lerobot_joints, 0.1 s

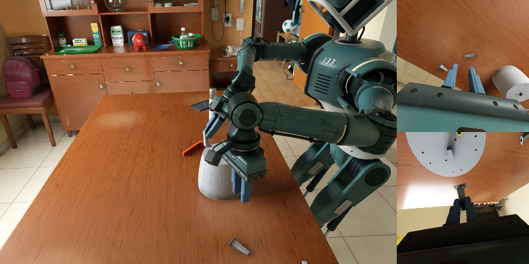R joints 100 -11 -100 69 -112 63 -113, 547 188 237, 58 24 -78, -38 93 1, 14. L joints 94 64 -79 64 -95 105 22, 489 523 262, -1 0 -100, 38 -92 -1, 26. Torso joints 370. Base. Camera 593 1052 716, -1 -88 -48, -100 3 -3
{"right_j1.pos": 99.6, "right_j2.pos": -11.0, "right_j3.pos": -99.7, "right_j4.pos": 68.6, "right_j5.pos": -112.3, "right_j6.pos": 63.1, "right_j7.pos": -113.0, "right_grip.pos": 12, "left_j1.pos": 94.2, "left_j2.pos": 64.2, "left_j3.pos": -79.2, "left_j4.pos": 64.1, "left_j5.pos": -94.9, "left_j6.pos": 104.8, "left_j7.pos": 21.9, "left_grip.pos": 24, "t1.pos": 370.1, "forward.pos": 0.0, "left.pos": 0.0, "turn_left.pos": 0.0}

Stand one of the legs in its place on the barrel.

{"right_j1.pos": 97.7, "right_j2.pos": -10.9, "right_j3.pos": -101.1, "right_j4.pos": 68.5, "right_j5.pos": -114.1, "right_j6.pos": 61.1, "right_j7.pos": -112.2, "right_grip.pos": 0, "left_j1.pos": 94.2, "left_j2.pos": 64.3, "left_j3.pos": -79.1, "left_j4.pos": 64.1, "left_j5.pos": -94.8, "left_j6.pos": 104.8, "left_j7.pos": 21.8, "left_grip.pos": 24, "t1.pos": 370.2, "forward.pos": 0.0, "left.pos": 0.1, "turn_left.pos": 0.0}
